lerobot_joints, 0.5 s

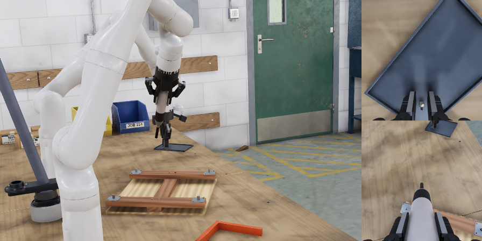R joints 9 25 -39 92 -14 44 38, 412 104 302, 0 58 -82, 95 -25 -17, 32. L joints -16 51 16 83 -15 50 39, 552 563 29, -4 1 -100, -6 -100 0, 14. Camera -75 -1509 584, 31 93 -21, 94 -33 -5
{"right_j1.pos": 9.1, "right_j2.pos": 25.5, "right_j3.pos": -39.3, "right_j4.pos": 92.2, "right_j5.pos": -13.7, "right_j6.pos": 43.7, "right_j7.pos": 37.9, "right_grip.pos": 37, "left_j1.pos": -15.7, "left_j2.pos": 51.1, "left_j3.pos": 16.1, "left_j4.pos": 83.3, "left_j5.pos": -14.6, "left_j6.pos": 49.7, "left_j7.pos": 39.4, "left_grip.pos": 17}

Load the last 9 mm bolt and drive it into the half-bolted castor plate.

{"right_j1.pos": 8.9, "right_j2.pos": 25.5, "right_j3.pos": -39.5, "right_j4.pos": 92.3, "right_j5.pos": -13.9, "right_j6.pos": 43.6, "right_j7.pos": 38.1, "right_grip.pos": 0, "left_j1.pos": -16.0, "left_j2.pos": 49.2, "left_j3.pos": 16.2, "left_j4.pos": 85.6, "left_j5.pos": -14.3, "left_j6.pos": 49.1, "left_j7.pos": 40.0, "left_grip.pos": 17}
